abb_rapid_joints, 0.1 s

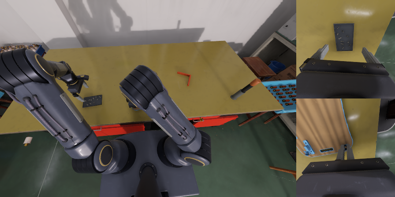R joints -62 64 -34 99 25 39 117, 388 67 38, 0 0 -100, -99 12 0, 7. L joints -3 34 -37 88 2 54 61, 473 413 129, 0 0 -100, -100 0 0, 110. Torso joints 480. Base. Camera 40 -4 718, 51 -5 -86, -9 -100 0
T_ROB_R: MoveAbsJ [-62.1,63.6,-34.3,99.2,25.3,39.2,116.5], vmax, fine, tool0;
T_ROB_R: g_MoveTo 7.2;
T_ROB_L: MoveAbsJ [-2.7,34.1,-37.1,87.9,2.2,54.0,61.3], vmax, fine, tool0;
T_ROB_L: g_MoveTo 110.0;
Set_torso [480.2];
Set_base [0.0,0.0,0.0];

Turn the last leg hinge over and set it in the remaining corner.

T_ROB_R: MoveAbsJ [-61.3,64.8,-33.6,99.2,25.8,37.8,116.0], vmax, fine, tool0;
T_ROB_R: g_MoveTo 4.7;
